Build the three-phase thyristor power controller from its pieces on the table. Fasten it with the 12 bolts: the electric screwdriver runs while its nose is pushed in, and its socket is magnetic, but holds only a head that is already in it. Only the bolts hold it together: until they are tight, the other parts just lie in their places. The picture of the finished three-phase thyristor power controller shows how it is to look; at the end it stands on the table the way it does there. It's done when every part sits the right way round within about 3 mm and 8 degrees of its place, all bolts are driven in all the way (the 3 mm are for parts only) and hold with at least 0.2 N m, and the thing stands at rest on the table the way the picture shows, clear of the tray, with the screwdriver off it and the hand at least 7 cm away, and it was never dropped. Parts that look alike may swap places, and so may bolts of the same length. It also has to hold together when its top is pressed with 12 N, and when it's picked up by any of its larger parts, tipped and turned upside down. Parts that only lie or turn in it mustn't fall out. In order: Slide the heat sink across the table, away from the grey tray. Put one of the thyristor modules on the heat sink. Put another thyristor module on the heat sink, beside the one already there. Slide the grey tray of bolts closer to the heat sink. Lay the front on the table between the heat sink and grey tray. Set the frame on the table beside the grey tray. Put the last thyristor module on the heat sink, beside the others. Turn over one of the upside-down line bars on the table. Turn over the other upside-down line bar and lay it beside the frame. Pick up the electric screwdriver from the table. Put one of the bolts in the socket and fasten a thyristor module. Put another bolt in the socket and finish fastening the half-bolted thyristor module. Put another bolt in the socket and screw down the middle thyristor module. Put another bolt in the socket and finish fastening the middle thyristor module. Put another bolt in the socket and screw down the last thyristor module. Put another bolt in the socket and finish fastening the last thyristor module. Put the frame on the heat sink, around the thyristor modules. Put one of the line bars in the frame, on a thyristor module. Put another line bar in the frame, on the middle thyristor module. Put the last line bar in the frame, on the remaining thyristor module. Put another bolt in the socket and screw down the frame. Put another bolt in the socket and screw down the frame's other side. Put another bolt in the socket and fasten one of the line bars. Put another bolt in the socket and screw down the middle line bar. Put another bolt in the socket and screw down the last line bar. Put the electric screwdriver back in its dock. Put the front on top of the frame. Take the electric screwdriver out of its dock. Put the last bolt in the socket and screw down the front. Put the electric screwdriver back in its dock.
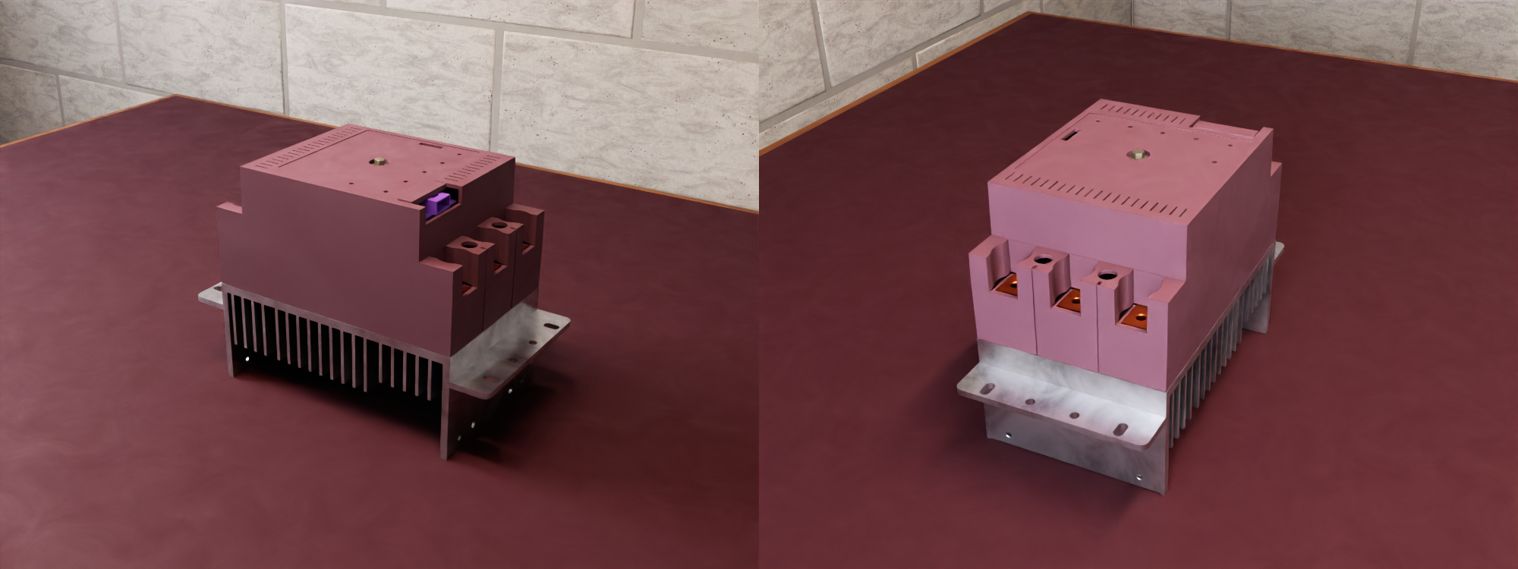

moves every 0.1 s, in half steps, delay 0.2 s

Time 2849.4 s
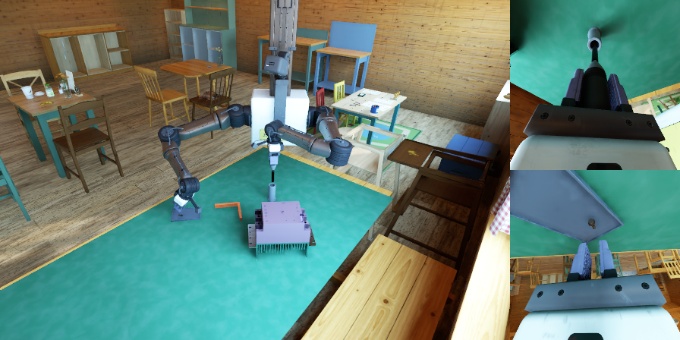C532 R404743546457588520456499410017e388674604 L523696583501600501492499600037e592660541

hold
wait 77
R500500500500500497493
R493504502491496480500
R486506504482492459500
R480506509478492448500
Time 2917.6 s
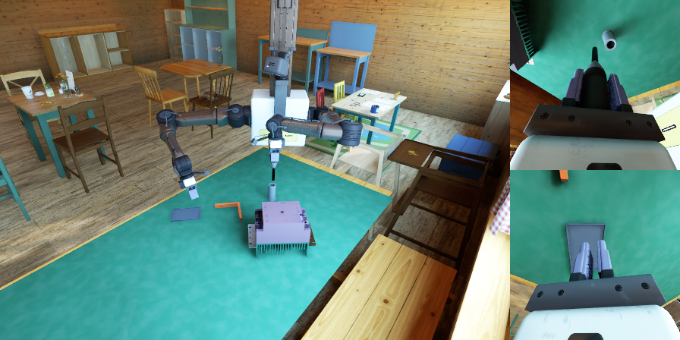C532 R424731552525594479533471410012e380662632 L523686572500600500493500600037e599638543

L499538523
L499518507
hold
hold
hold
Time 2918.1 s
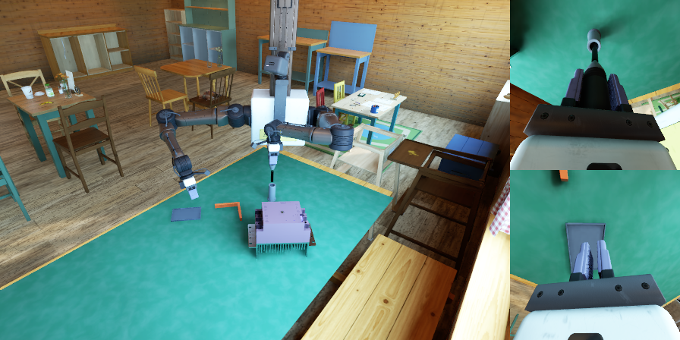C532 R424731552525594479533471410012e380662632 L522696583500600501493499600037e592642542

hold
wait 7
L500502500
L503516500
L506530499
L507540501
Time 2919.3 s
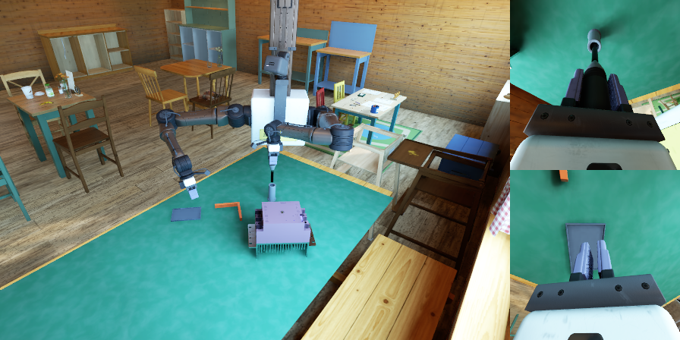C532 R424731552525594479533471410012e380662632 L522697583500600501493500600037e592642542

L506546499499498502500
L501556498
L501564498
L500568500
L500564500
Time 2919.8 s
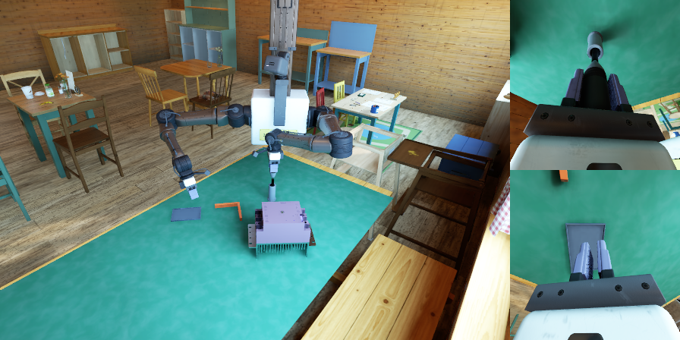C532 R424731552525594479533471410012e380662632 L523710583500600500492500600037e593650541

L498544499
L498524499
L500514500
L502512501
L502508501
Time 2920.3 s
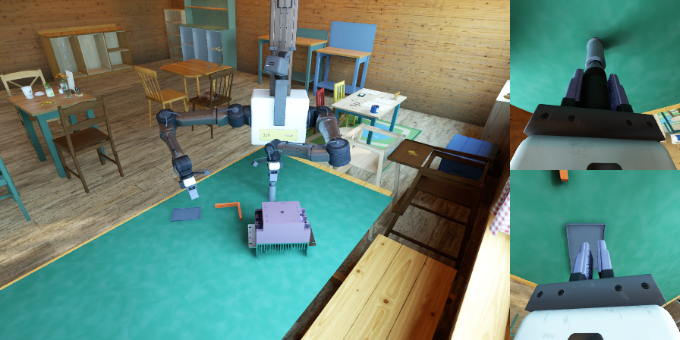C532 R424731552525594479533471410012e380662632 L523723583500600500492500600037e592660541

L501502498
hold
hold
hold
L501504498500500500519
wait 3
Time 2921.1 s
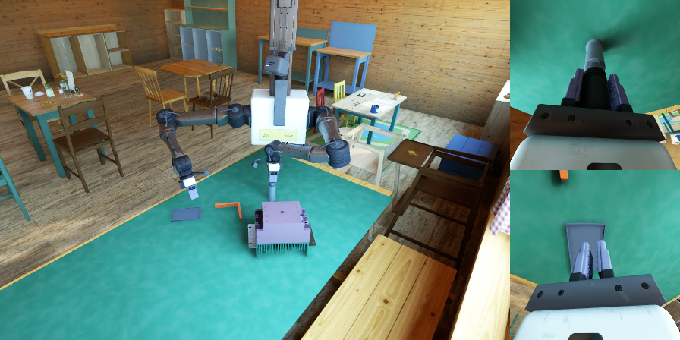C532 R424731552525594479533471410012e380662632 L523724583499600500492500600037e592661541

hold
L502502501
L502498501
L500486500
L500468500
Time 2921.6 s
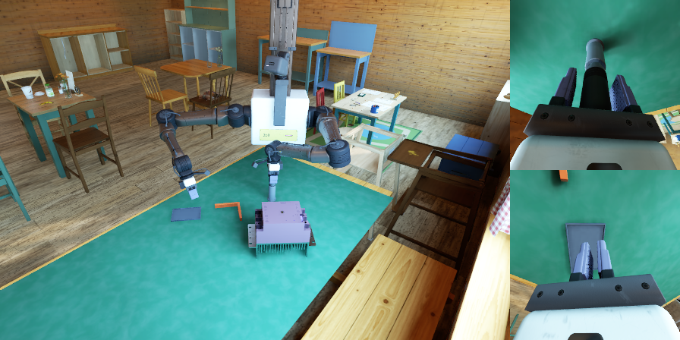C532 R424731552525594479533471410012e380662632 L523724583499600500492500600056e592661541

L499452502
L497442500
L500436500
L501434498
L501444498e505454504
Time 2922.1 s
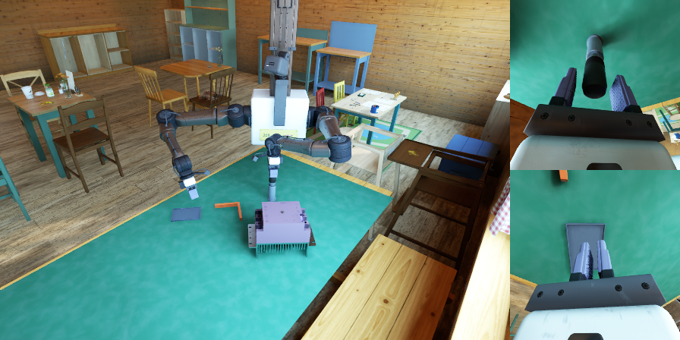C532 R424731552525594479533471410012e380662632 L523713583499600500492500600056e592655541

L501460498
L500480500
hold
L500500500
L500500500
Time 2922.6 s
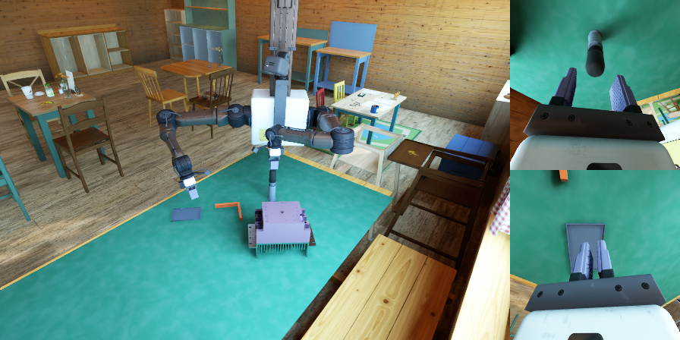C532 R424731552525594479533471410012e380662632 L523702583499600500492500600056e594646542

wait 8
R500500500502500501540
R500500500502500501540
R500500500500500500540
R500500500501500498540
R500500500501500498540
R500500500500500500537
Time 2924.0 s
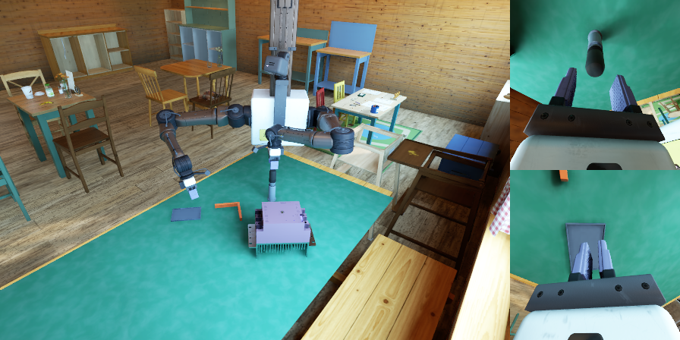C532 R424731552525595479534471410014e380662632 L523702583499600500492500600056e593646542

hold
hold
hold
hold
hold
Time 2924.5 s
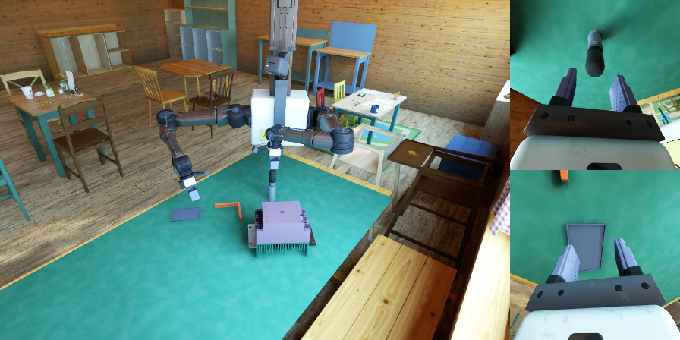C532 R424731552525595480533472410060e380662632 L523702583499600500492500600056e593646542

hold
hold
hold
hold
hold
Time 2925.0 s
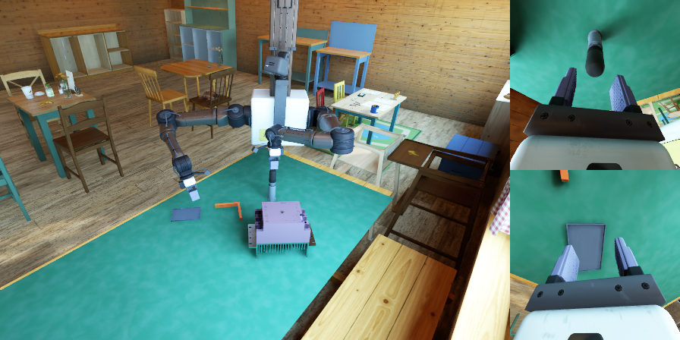C532 R424731552525595480533472410060e380662632 L523702583499600500492500600056e593646542

hold
hold
hold
hold
hold
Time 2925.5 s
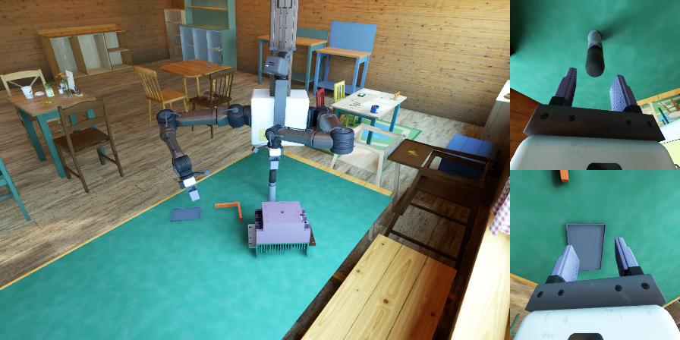C532 R424731552525595480533472410060e380662632 L523702583499600500492500600056e593646542

done
